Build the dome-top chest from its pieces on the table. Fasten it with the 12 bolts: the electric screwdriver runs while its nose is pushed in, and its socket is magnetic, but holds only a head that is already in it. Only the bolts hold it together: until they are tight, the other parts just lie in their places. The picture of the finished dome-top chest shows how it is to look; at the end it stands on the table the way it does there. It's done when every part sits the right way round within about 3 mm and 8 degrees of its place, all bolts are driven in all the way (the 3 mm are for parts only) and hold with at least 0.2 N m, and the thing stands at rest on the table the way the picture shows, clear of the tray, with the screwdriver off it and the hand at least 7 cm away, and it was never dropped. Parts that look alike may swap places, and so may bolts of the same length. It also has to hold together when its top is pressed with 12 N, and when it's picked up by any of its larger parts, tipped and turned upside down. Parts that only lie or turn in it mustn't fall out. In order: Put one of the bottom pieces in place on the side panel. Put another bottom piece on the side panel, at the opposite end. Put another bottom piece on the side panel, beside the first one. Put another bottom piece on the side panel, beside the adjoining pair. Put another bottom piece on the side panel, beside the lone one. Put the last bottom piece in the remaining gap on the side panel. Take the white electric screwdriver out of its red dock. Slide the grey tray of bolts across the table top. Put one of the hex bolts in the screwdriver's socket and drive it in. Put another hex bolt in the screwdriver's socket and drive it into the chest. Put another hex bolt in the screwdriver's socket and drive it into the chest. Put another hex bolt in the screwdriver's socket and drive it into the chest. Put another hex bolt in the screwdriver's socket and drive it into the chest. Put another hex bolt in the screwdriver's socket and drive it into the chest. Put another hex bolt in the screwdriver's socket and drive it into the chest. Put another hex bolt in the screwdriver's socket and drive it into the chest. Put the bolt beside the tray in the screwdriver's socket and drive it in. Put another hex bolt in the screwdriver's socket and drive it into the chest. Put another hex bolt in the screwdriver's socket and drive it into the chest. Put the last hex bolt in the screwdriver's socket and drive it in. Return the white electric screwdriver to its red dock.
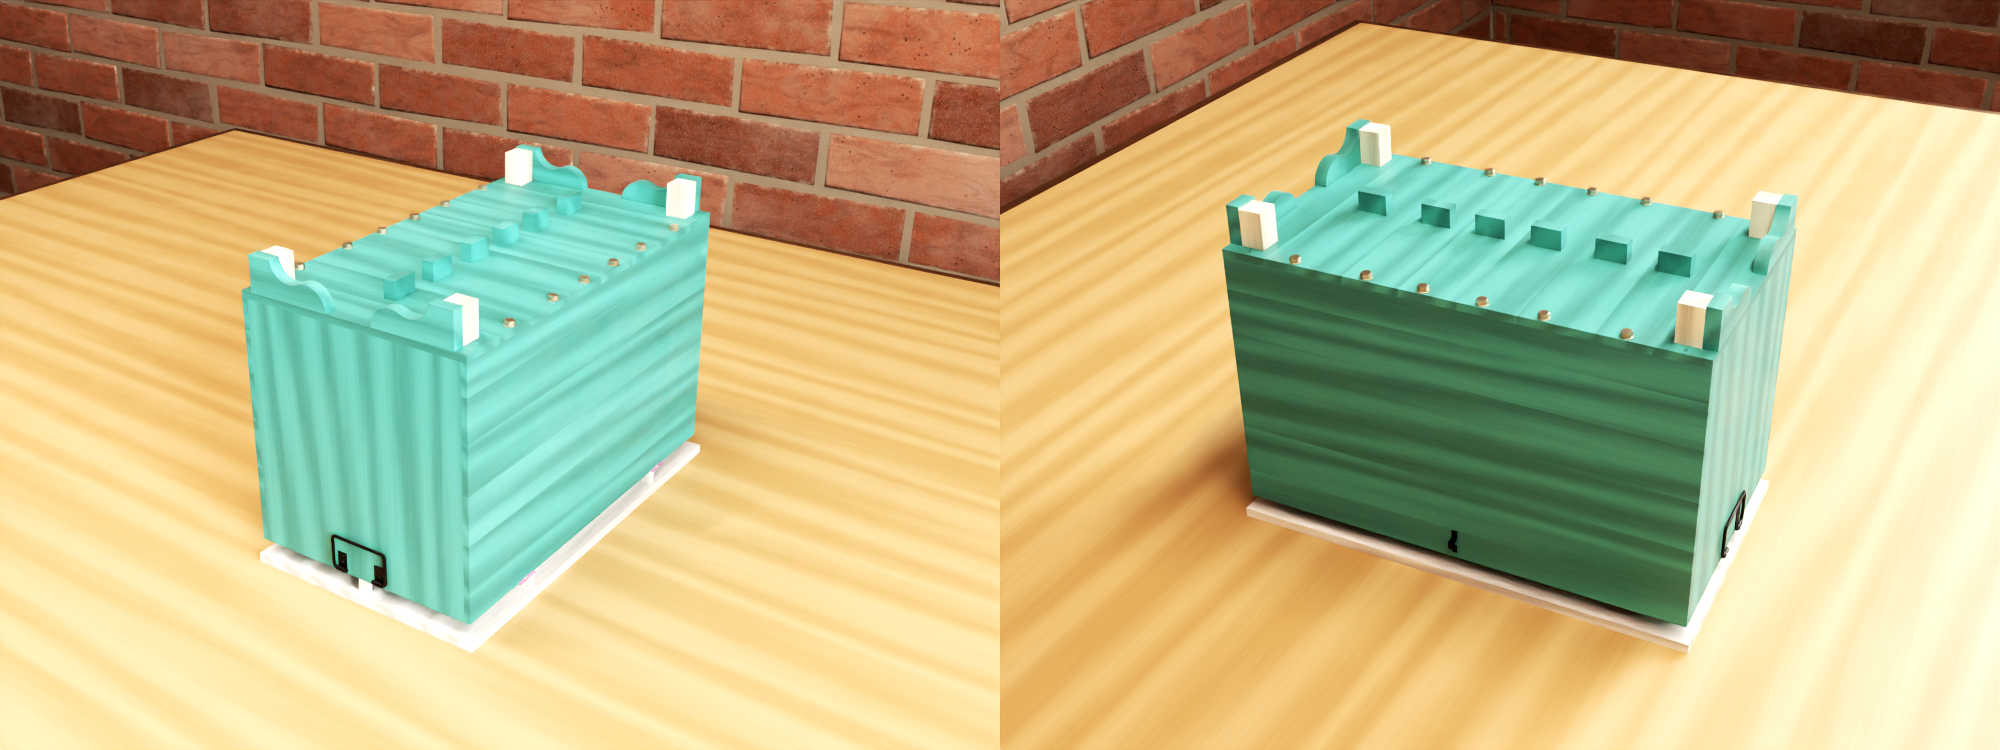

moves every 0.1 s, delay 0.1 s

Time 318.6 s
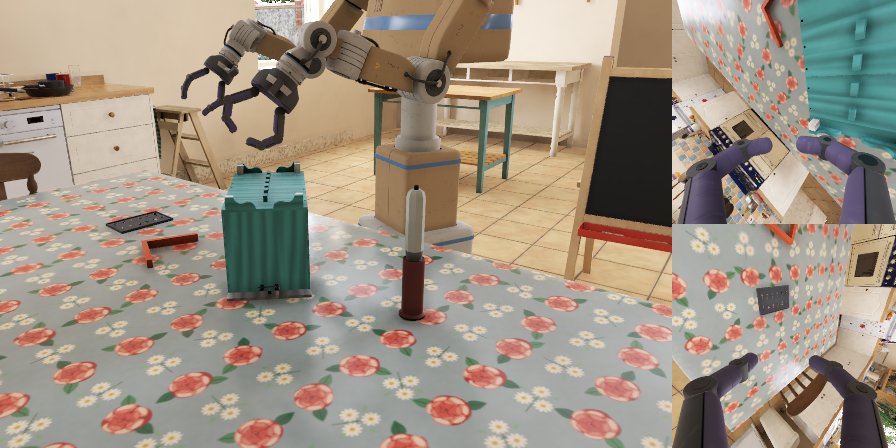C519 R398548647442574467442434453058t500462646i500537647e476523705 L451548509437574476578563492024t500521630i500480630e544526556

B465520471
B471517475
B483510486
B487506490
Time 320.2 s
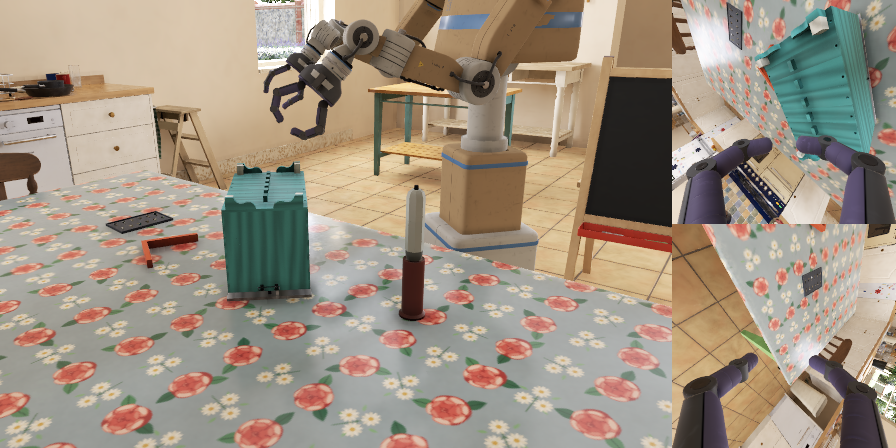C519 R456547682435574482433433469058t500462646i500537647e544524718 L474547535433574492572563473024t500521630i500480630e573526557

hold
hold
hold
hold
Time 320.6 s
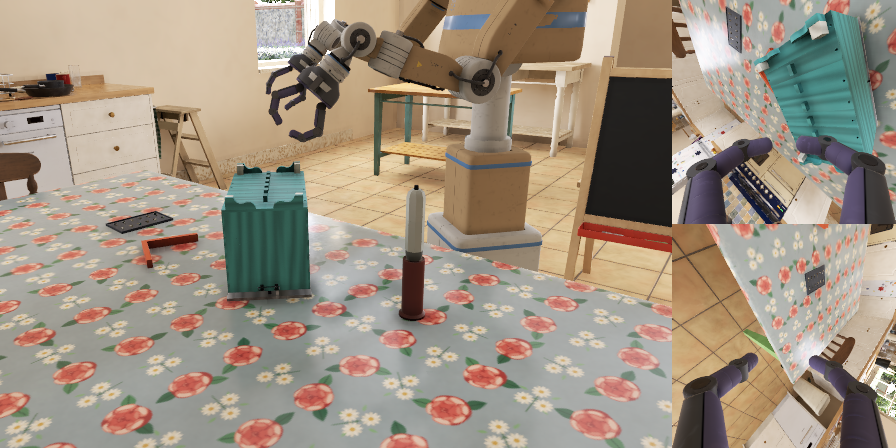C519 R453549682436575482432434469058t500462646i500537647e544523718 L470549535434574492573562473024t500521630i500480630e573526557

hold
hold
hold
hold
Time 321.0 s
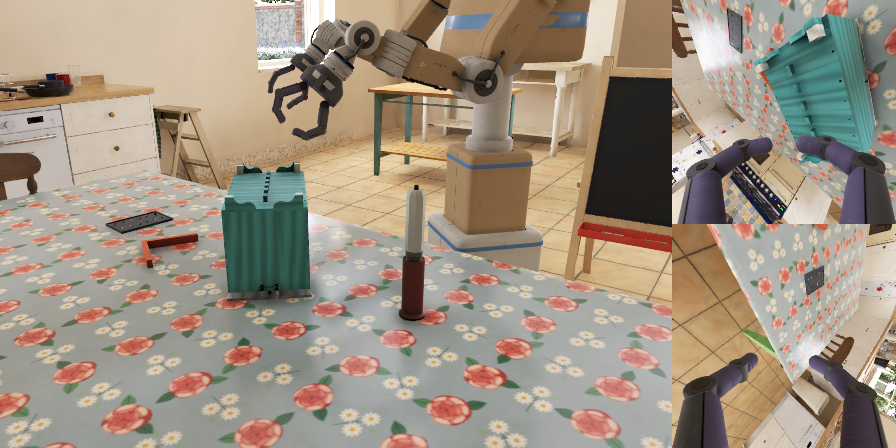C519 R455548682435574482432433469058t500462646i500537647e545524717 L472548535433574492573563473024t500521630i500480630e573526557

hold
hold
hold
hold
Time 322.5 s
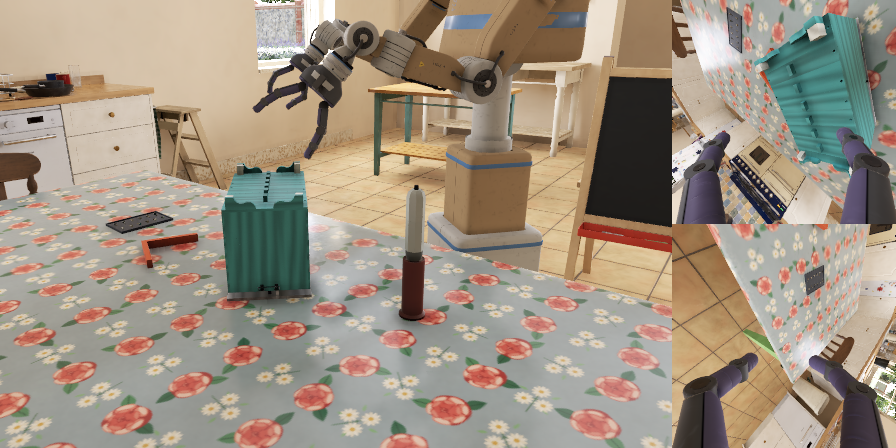C519 R454548682435574482432434469058t500462646i500537647e545524717 L472548535433574492573563473126t500573646i500427647e573526557

hold
hold
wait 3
L501501499501498502500t500490501i500510500
L502505499502494505500t500487501i500512500
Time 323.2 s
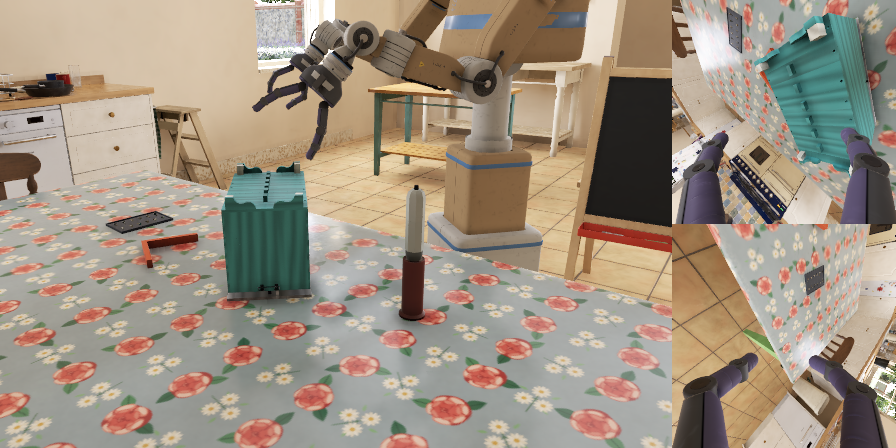C519 R454548682435574482432434469058t500462646i500537647e545524717 L471548535433574492573563473126t500574646i500427647e573526557

L506511496504488509500t500488500i500511500
L513515493506484514500t500492499i500510499
L521517489508481519500t500495499i500511499
L527518486509480521500t500495500i500511500
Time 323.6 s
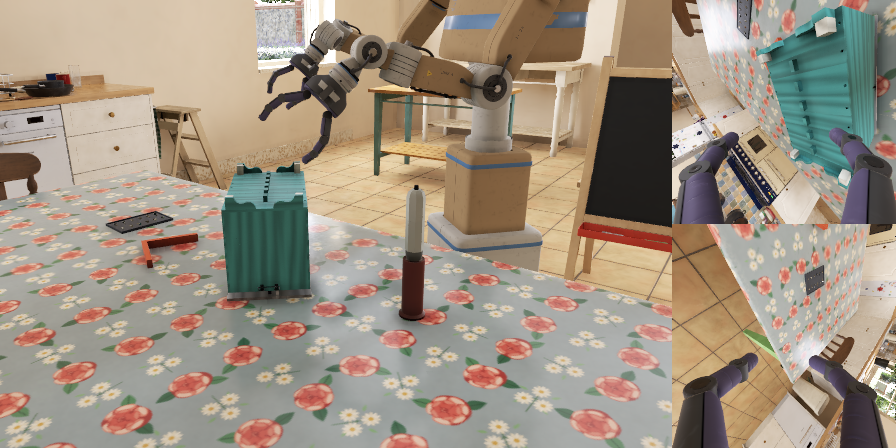C519 R454548682435574482432434469058t500462646i500537647e545524717 L474553533425564484566574490101t500559646i500442647e586533558

L532518483511479522500t500495500i500512500
L535517481512480523500t500493500i500506500
L538517478513481523500t500492500i500505500
L539516477514483523500t500492500i500504500
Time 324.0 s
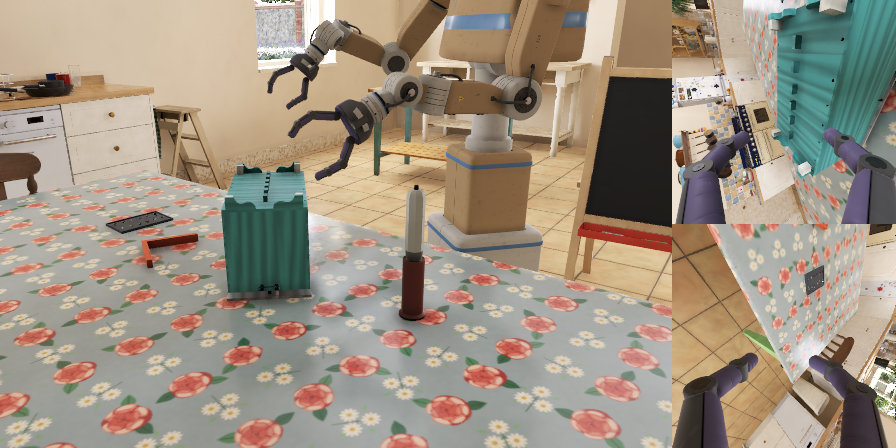C519 R455548682435574482432434469058t500462646i500537647e544523717 L487560525415543470539590518082t500552646i500453647e603537567

L539516477516485523500t500501500i500502500
L539515478517486523500t500501500i500508500
L539516478518487523500t500496500i500514499
L541516477519488523500t500491500i500515499
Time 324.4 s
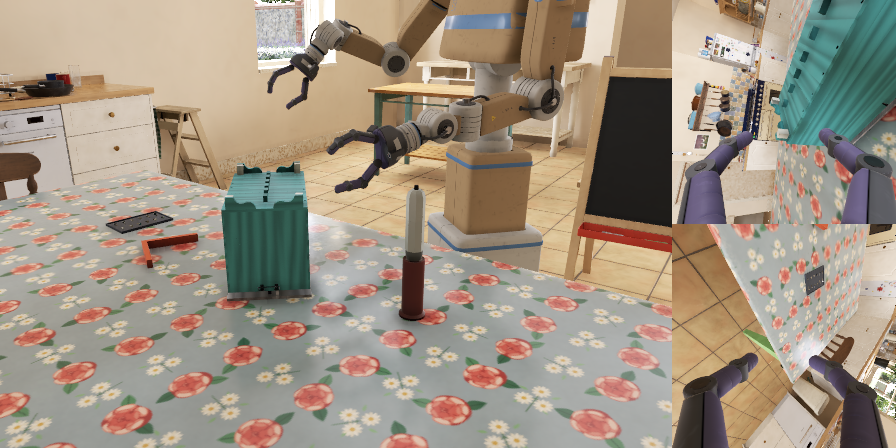C519 R455548682435574482432434469058t500462646i500537647e544523717 L501565517412526460508591541076t500550646i500457647e612538571

L543515476520488523500t500489500
L543515475520489522500t500499500i500491501
L543516473521490522500
L542516472522491521500
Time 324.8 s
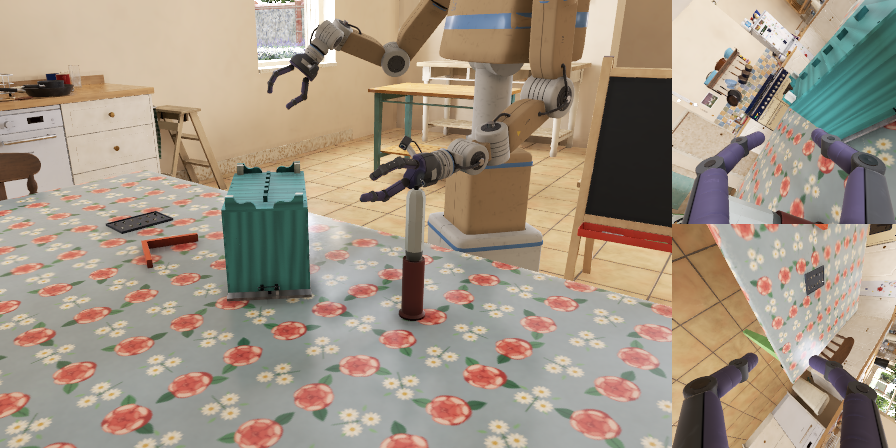C519 R455548682435574482432434469058t500462646i500537647e544523717 L520573506414509449469570564059t500541646i500465647e619537572

L542516472523492521500
L539515473523492520500
L535515473523492519500
L528516474522493518500
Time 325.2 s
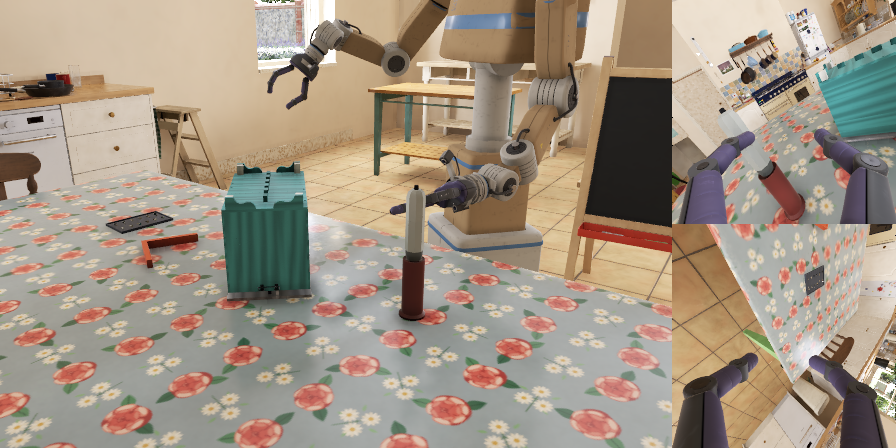C519 R455548682435574482432434469058t500462646i500537647e544523717 L537580495419502441445534577069t500543646i500458647e620537568

L519514479519494516500
L510511484515495512500
L503506491509497508500
hold
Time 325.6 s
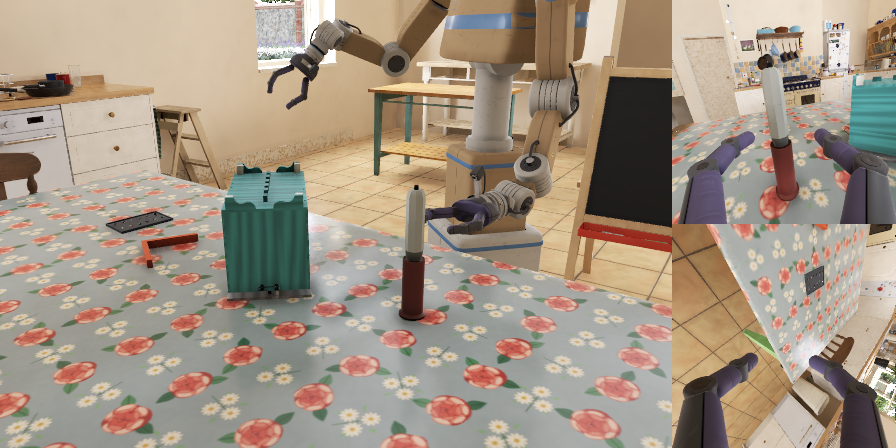C519 R454548682435574482432434469058t500462646i500537647e544523717 L543585487423500436436502577069t500543646i500458647e617538562

hold
hold
L501499500
hold
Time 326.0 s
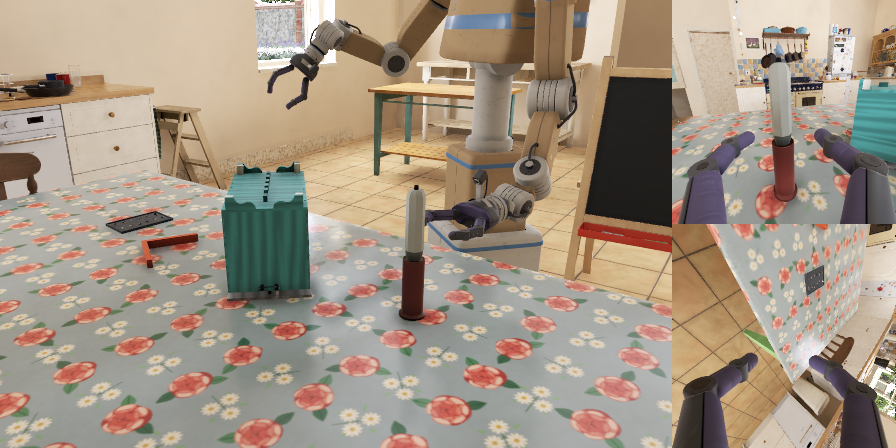C519 R455548682435574482432434469058t500462646i500537647e544523717 L543586486424500435435500576069t500543646i500458647e616538562

hold
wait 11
L499499500501498500500
L496498499501494500500
L494498498500491500500
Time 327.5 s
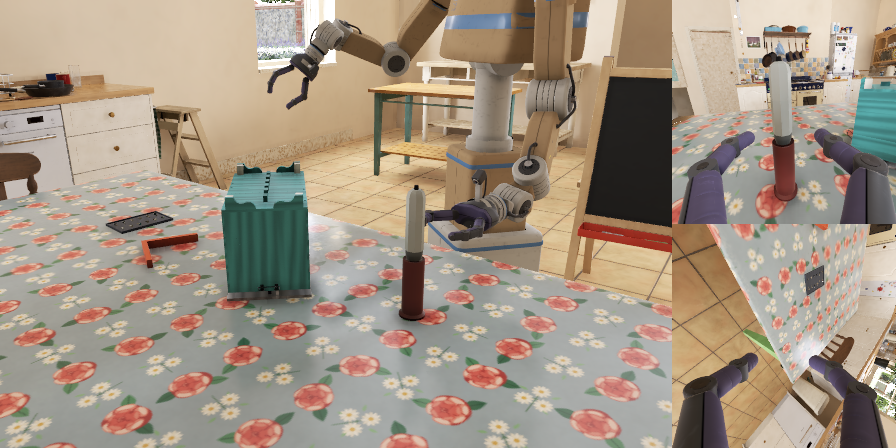C519 R455548682435574482432434469058t500462646i500537647e544523717 L543586486426500433433499574069t500543646i500458647e615538564

L493498498500489500500
L492499498500489500500
L491499498500488500500
L491499497500488500500
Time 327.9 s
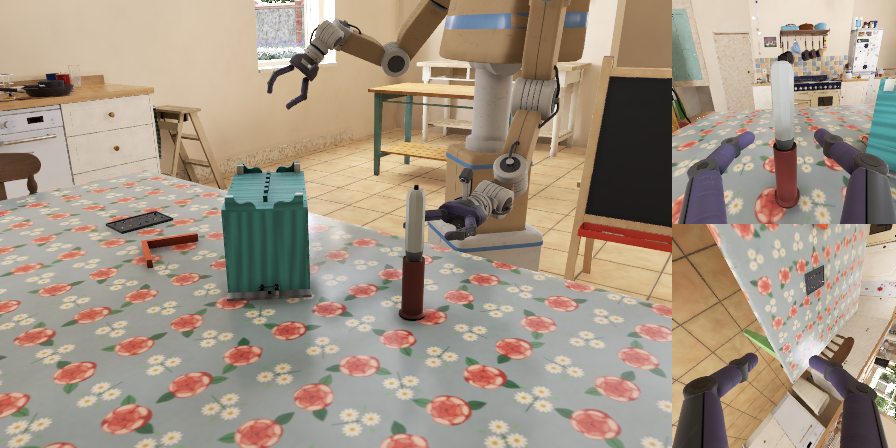C519 R454548682435574482432434469058t500462646i500537647e544523717 L539586485437500422422500563069t500543646i500458647e607538568

L491498497501488500500
L490498493501489500500
L487498488500490500500
L488498483500493500500
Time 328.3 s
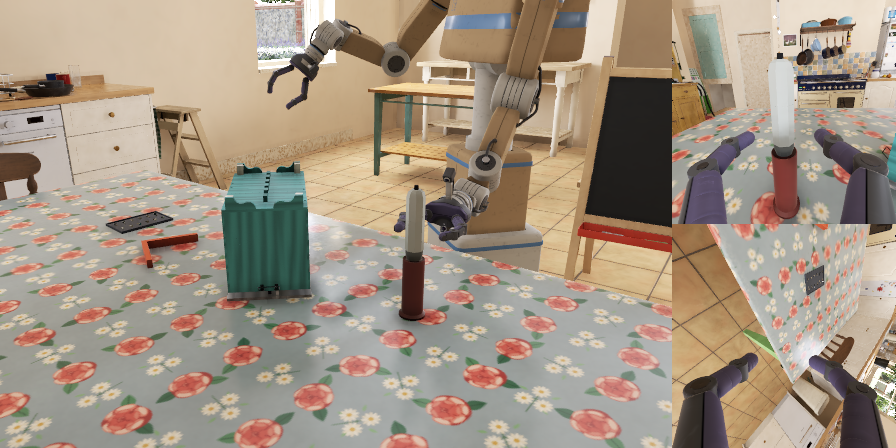C519 R454548682435574482432434469058t500462646i500537647e544523717 L536586482448501414414499552069t500543646i500458647e599537569

L490498482
L495499488
L499499495
hold
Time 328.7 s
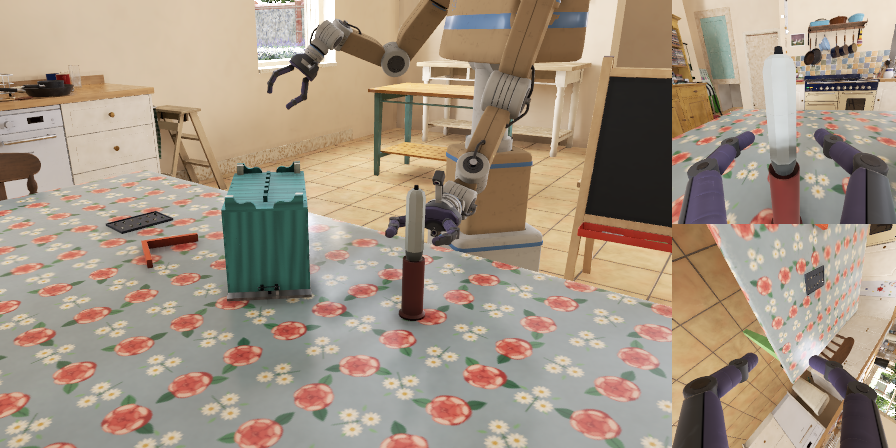C519 R454548682435574482432434469058t500462646i500537647e544523717 L532586476452500412412499548069t500543646i500458647e592535562

hold
hold
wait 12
L502499500
L503499501
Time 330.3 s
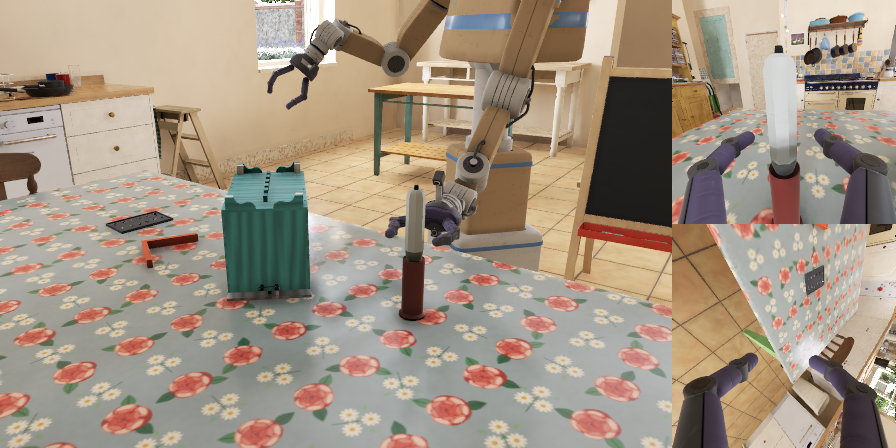C519 R454548682435574482432434469058t500462646i500537647e544523717 L532586476452501412412499548069t500543646i500458647e592535563

hold
L502498501
hold
hold
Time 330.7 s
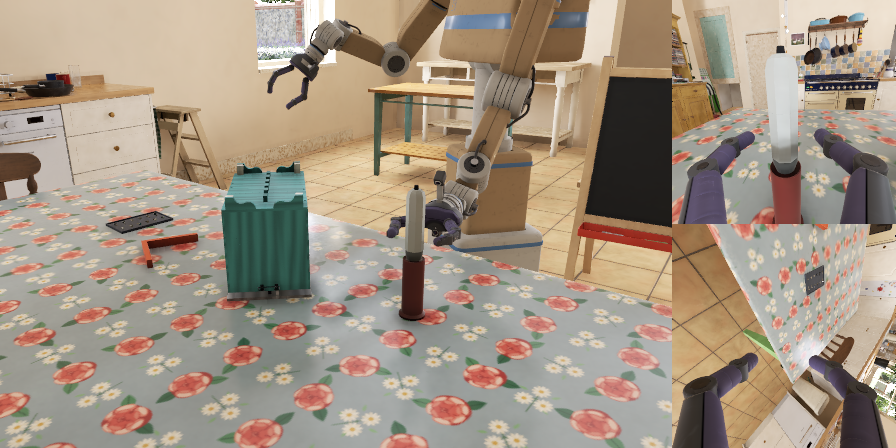C519 R454548682435574482432434469058t500462646i500537647e544523717 L533586477452501412412499548069t500543646i500458647e592535563

hold
hold
hold
hold
hold
hold
hold
hold
hold
hold
hold
hold
hold
L501499500
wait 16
Lt500495500i500505500
hold
Lt500495500
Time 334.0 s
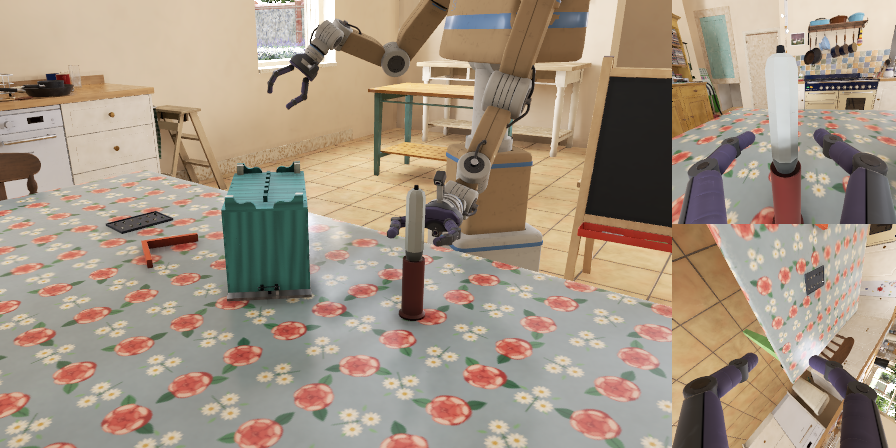C519 R454548682435574482432434469058t500462646i500537647e544523717 L533586477452501412412499548065t500541646i500459647e592535563

Lt500495500i500505500
Lt500495500i500505500
Lt500495500i500505500
Lt500495500i500505500
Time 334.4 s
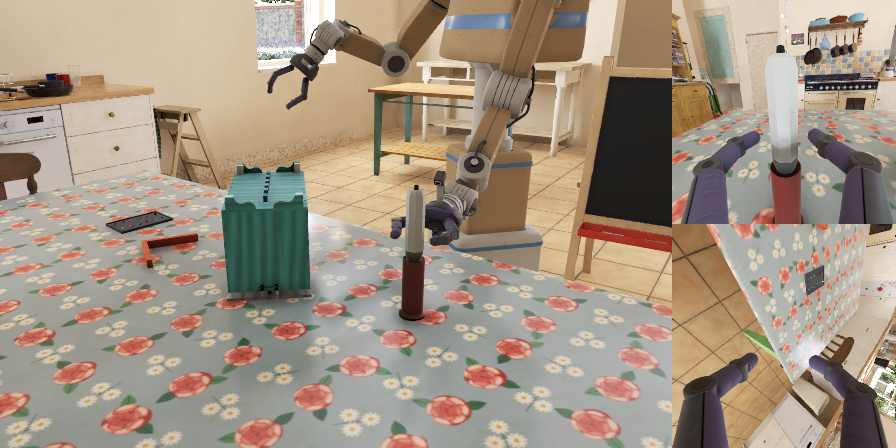C519 R454548682435574482432434469058t500462646i500537647e544523717 L533586477452501412412499548053t500535646i500465647e592535563

Lt500495500i500506500
Lt500495500i500506500
Lt500495500i500506500
Lt500495500i500506500
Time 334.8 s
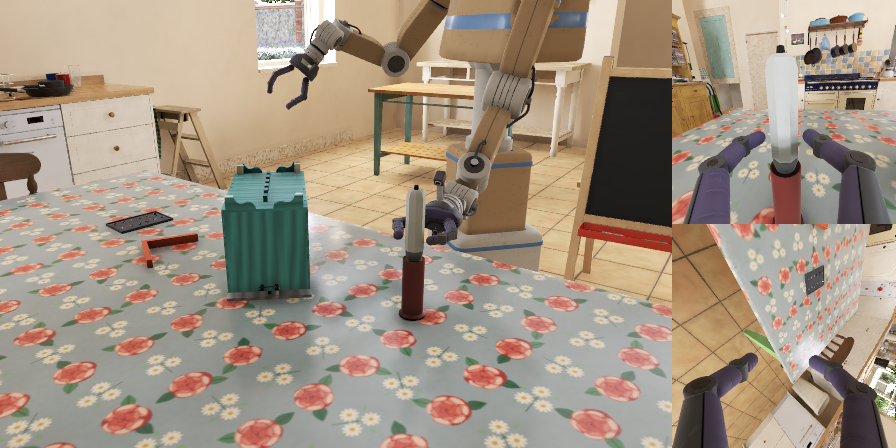C519 R454548682435574482432434469058t500462646i500537647e544523717 L533586477452501412412499548041t500529646i500471647e592535563

Lt500495500i500506500
Lt500495500i500506500
Lt500495500i500506500
Lt500495500i500506500
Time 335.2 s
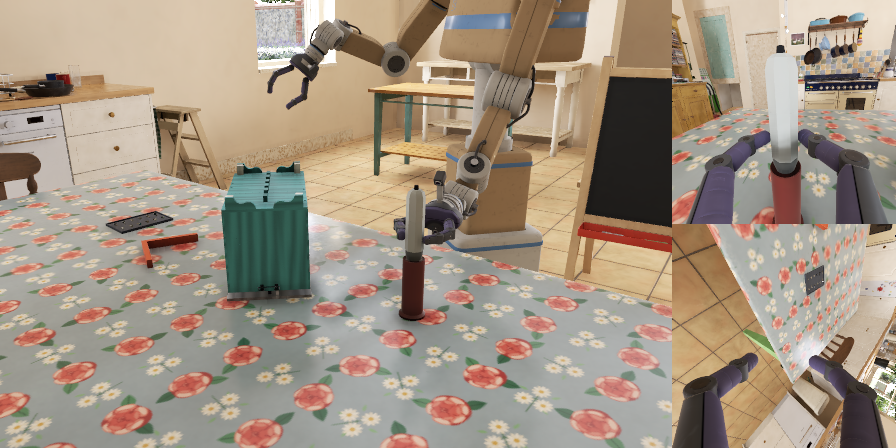C519 R454548682435574482432434469058t500462646i500537647e544523717 L533586477452501412412499548029t500523646i500478647e592535563

Lt500498499i500504498
Lt500487495i500520492
Lt500477490i500533483
Lt500472487i500539478
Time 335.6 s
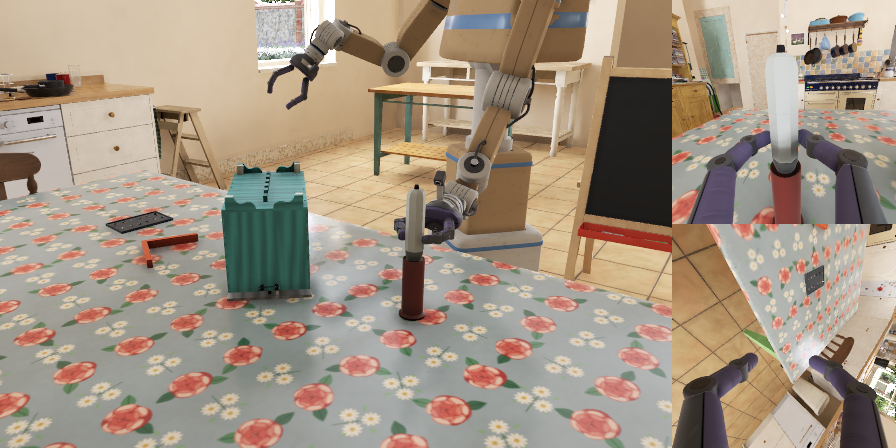C519 R454548682435574482432434469058t500462646i500537647e544523717 L533586477452501412412499548024t500521646i500480646e592535563

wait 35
Lt500473487
hold
hold
hold
hold
hold
hold
hold
hold
hold
hold
hold
hold
hold
hold
hold
hold
hold
hold
hold
hold
hold
hold
hold
hold
hold
hold
hold
hold
hold
hold
hold
hold
hold
hold
L502491499500504500500
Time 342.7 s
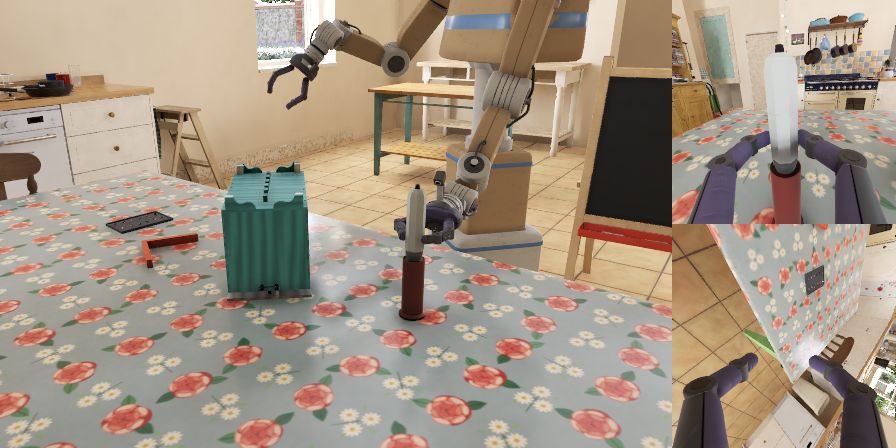C519 R454548682435574482432434469058t500462646i500537647e544523717 L533586477452501412412499548023t500520645i500480646e592535563

L503481499500510500500
L503470498499516501500
L502463499499520501500i500539479
L502460498499522501500
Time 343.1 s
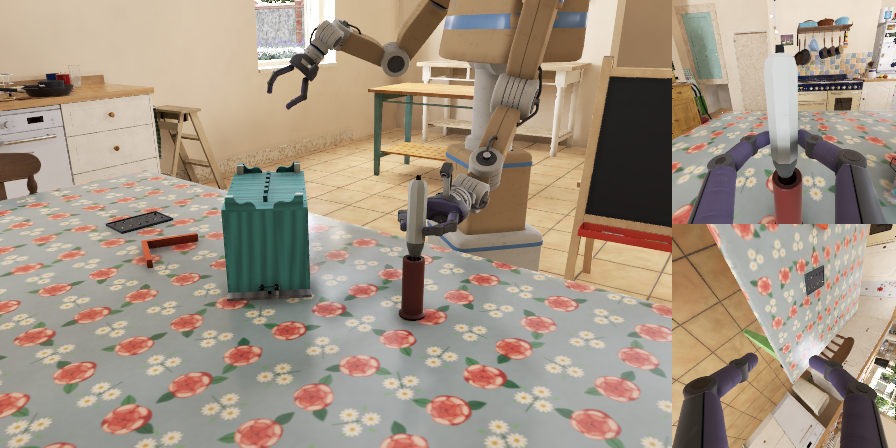C519 R454548682435574482432434469058t500462646i500537647e544524717 L533580476442501419419499558023t500520645i500480646e600537567

L502460498500523500500
L503460498500523500500
L503460498499522501500
L503461498499522501500
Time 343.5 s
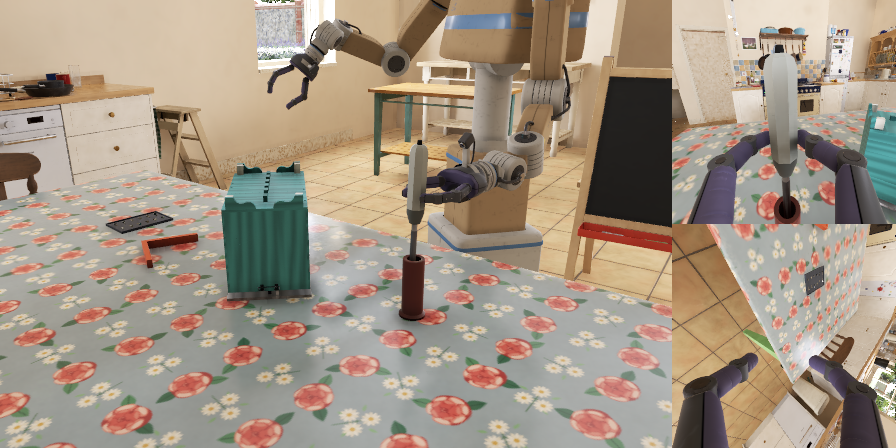C519 R455548682435574482432434469058t500462646i500537647e544523717 L533565476420501440440499580023t500520645i500480646e615538562

L502462499499521501500
L495465504500518501500
L486471511500514501500
L477478516500510500500
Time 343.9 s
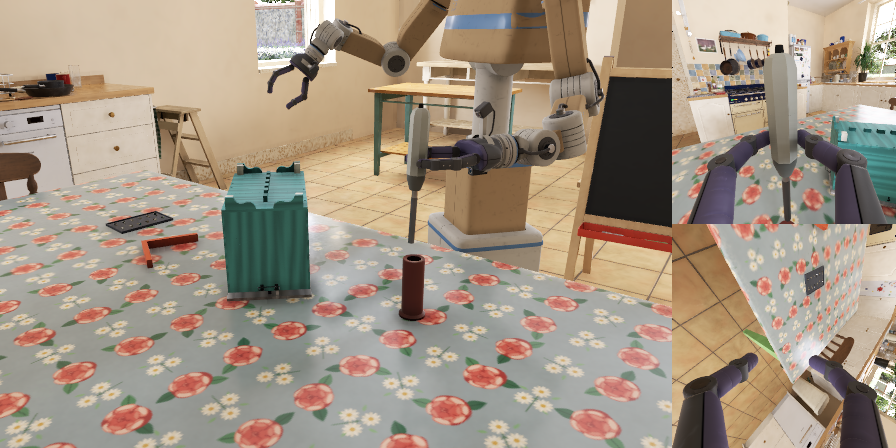C519 R455548681435574482432434469058t500462646i500537647e544523717 L531549477406501467467498594023t500520645i500480646e625534547

L473482519499509500500
L472484520499508501500
L474485520500508501500
L474485520500508501500
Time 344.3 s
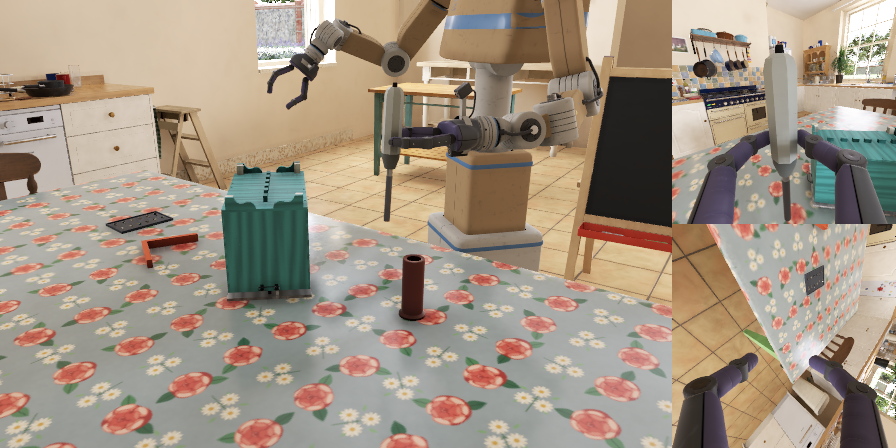C519 R454548682435574482432434469058t500462646i500537647e544523718 L520543485402500479479499598023t500520645i500480646e620534544

L473486521500507500500
L472487521500507500500
L472487520500507500500
L472486520499508501500
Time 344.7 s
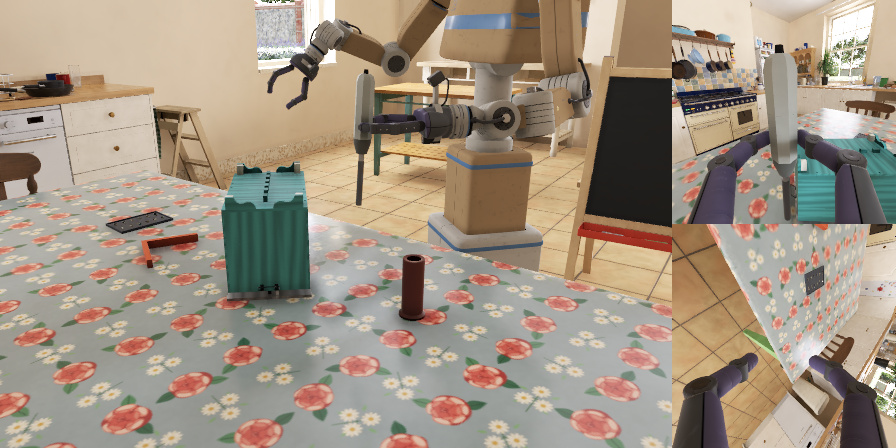C519 R455548682435574482432434469058t500462646i500537647e544523717 L508538493401500489489499599023t500520645i500480646e613534542

L473487520500507500500
L474488520500507500500
L473487520500507500500
L474487520500508500500
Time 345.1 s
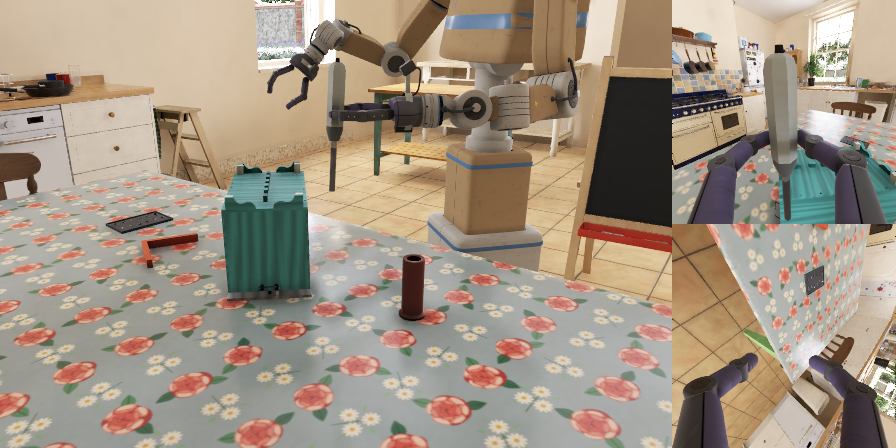C519 R454548682435574482432434469058t500462646i500537647e544523717 L496534501400500499499499600023t500520645i500480646e606533539

L473486521500508500500
L473486521500507500500
L473486521500507500500
L473484520500508501500
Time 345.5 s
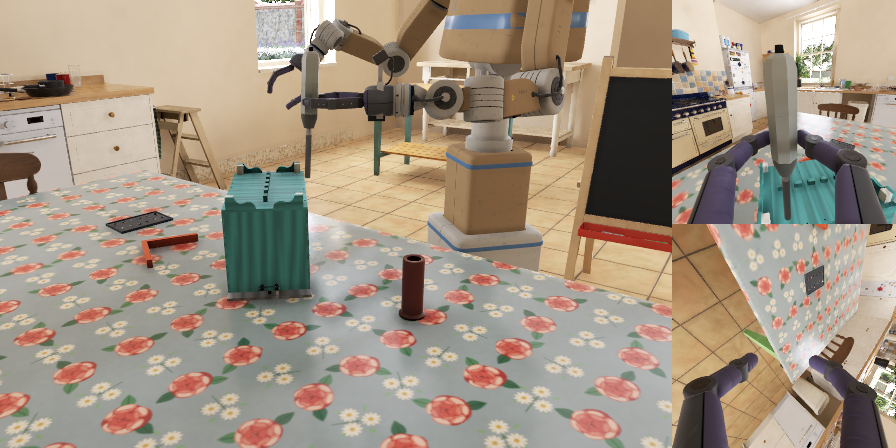C519 R454548682435574482432434469058t500462646i500537647e544524717 L484530509400500510510499600023t500520645i500480646e596530536

L474482519499509501500
L479481515500508500500
L486480511500507500500
L494485506500505500500
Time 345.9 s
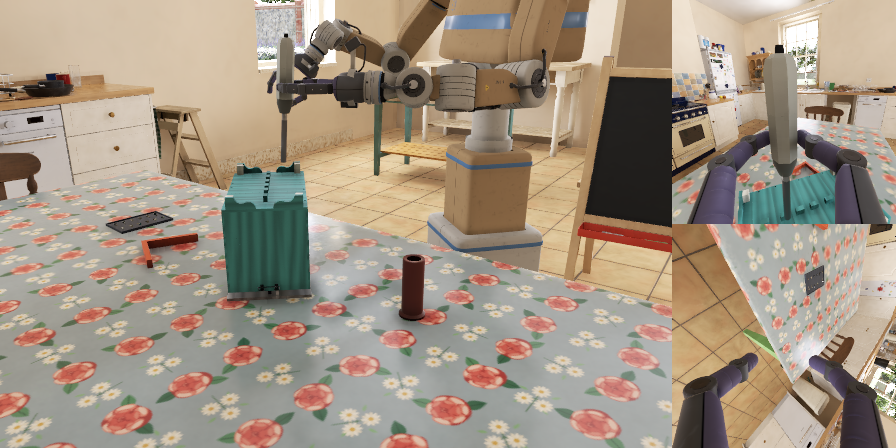C519 R454548682435574482432434469058t500462646i500537647e545524717 L475524515402499520520499598023t500520645i500480646e589526533

L498491503
hold
hold
hold
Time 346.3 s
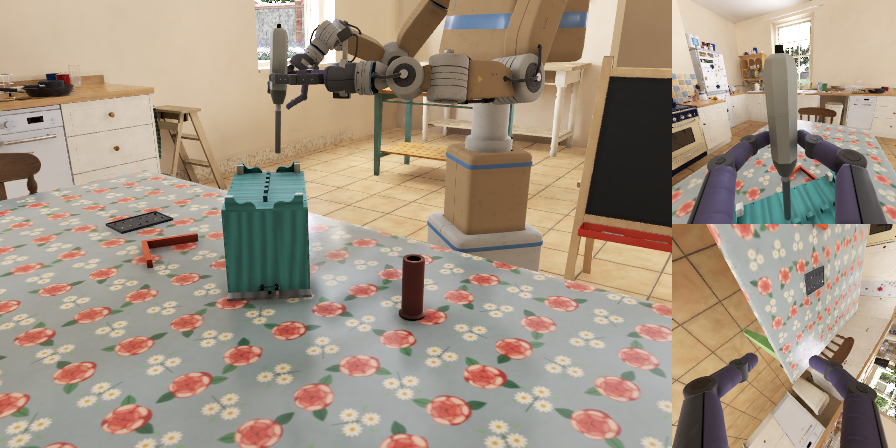C519 R455548682435574482432434469058t500462646i500537647e545524717 L473521517403499524524499597023t500520645i500480646e586524531

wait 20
Lt500474488
hold
hold
hold
hold
hold
hold
hold
hold
hold
hold
hold
hold
B503497506
B510490520
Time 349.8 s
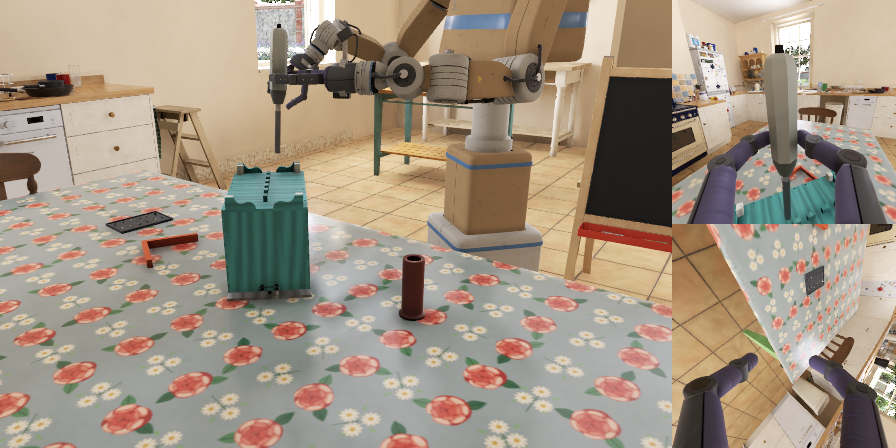C519 R454548682435574482432434469058t500462646i500537647e545524717 L473521517403499524524499597023t500520645i500480646e586524531

B519482537
B527474553
B533470563
B536467569
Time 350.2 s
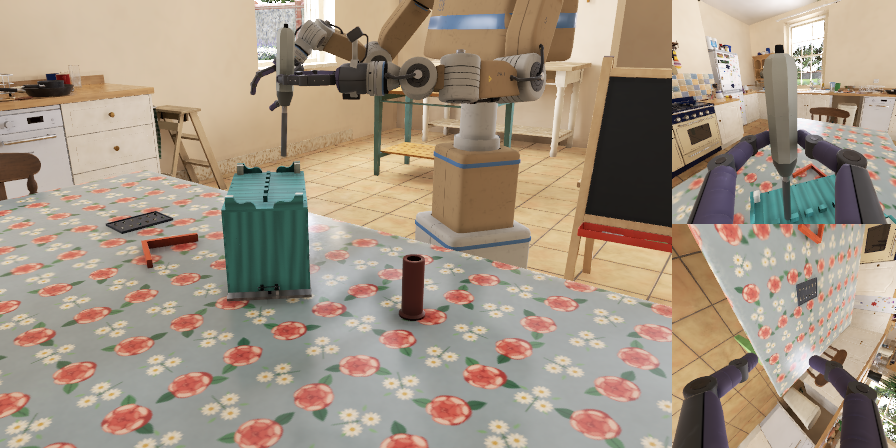C519 R437548668439574474437434460058t500462646i500537647e521523716 L478521507401499510510499599023t500520645i500480646e588524537

B536467569
B533470562
B527475552
B518482536
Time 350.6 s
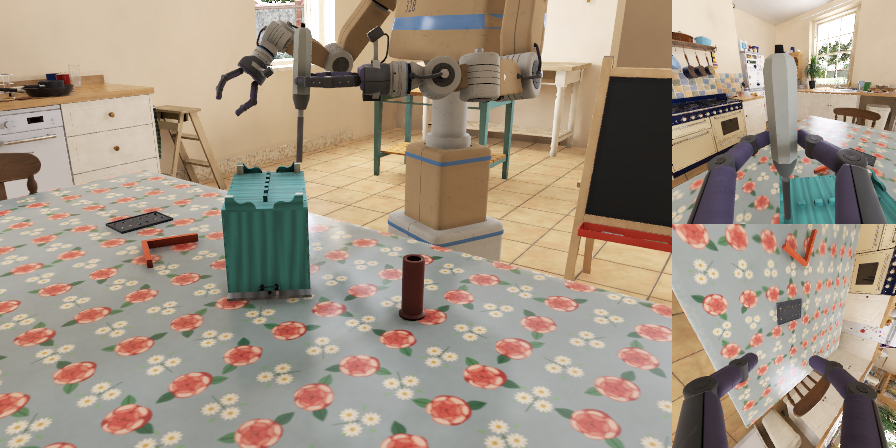C519 R418548647444574463445434449058t500462646i500537647e493524709 L486521496400499493493499600023t500520645i500480646e591524544

B509491518
B505493512
B507486522
B512475540
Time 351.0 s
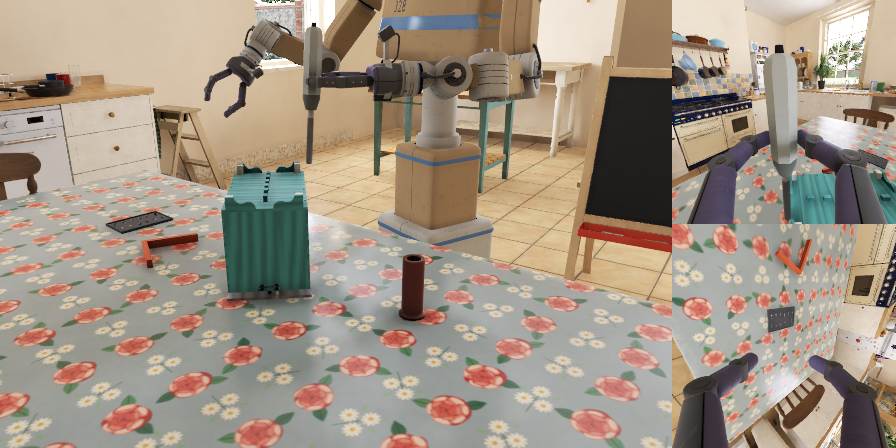C519 R415548641446574461448433447058t500462646i500537647e487524707 L491521493401499488488499599023t500520645i500480646e591524547

B517466555
B521459565
B523457569
B522459568
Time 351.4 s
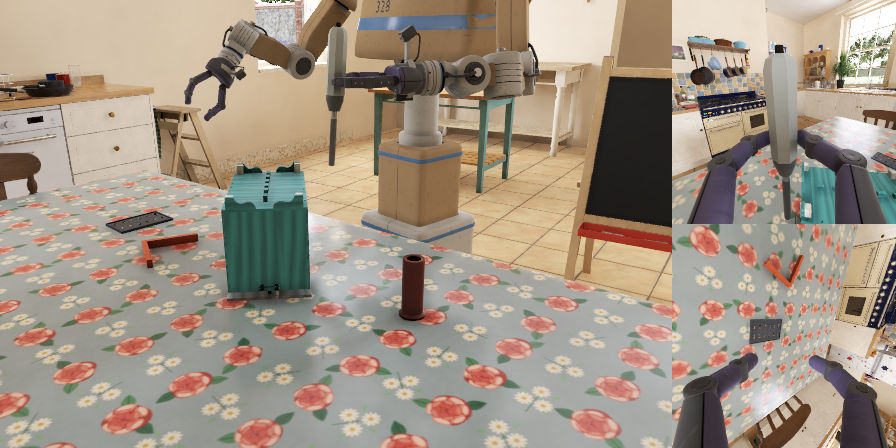C519 R402548622454574451458434438058t500462646i500537647e460523699 L503521491405499470470499595023t500520645i500480646e593524561

B519464560
B516470549
B510480532
B504490516
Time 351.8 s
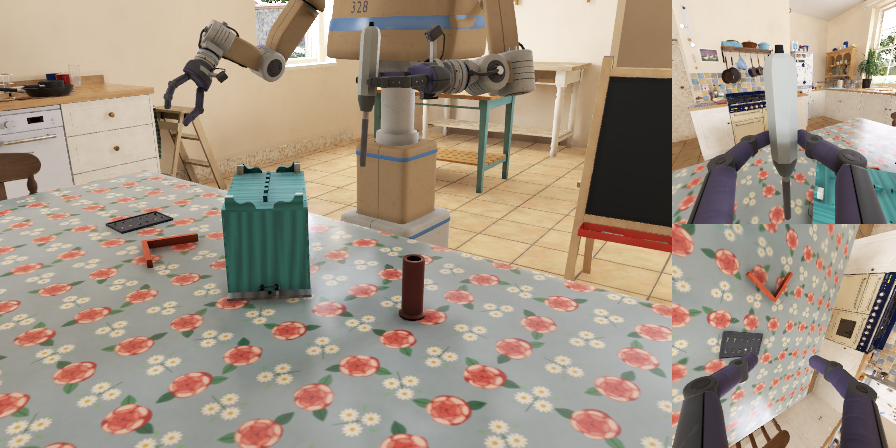C519 R395548605462574445467434433058t500462646i500537647e443524690 L514521489410499457457499590023t500520645i500480646e594524572

B502490514
B502481526
B503469543
B505460556
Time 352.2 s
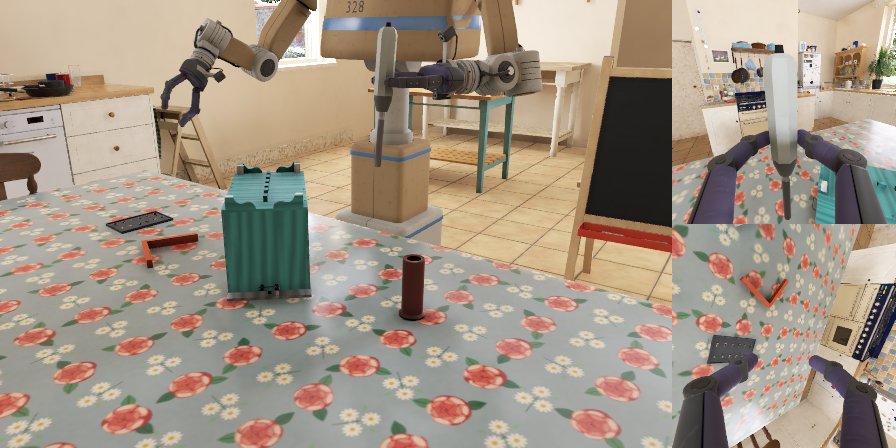C519 R395548598465574443473434430058t500462646i500537647e435524687 L523521491413499450450499587023t500520645i500480646e594524581

B506454565
B506452568
B506454566
B506459558
